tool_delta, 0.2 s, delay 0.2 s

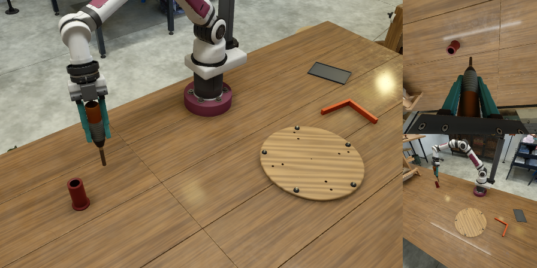R -241 633 703, 10 95 -30, 94 1 35, 32. Camera 867, 0 67 75, 100 -1 0

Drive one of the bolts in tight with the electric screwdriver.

R499597499489500470468
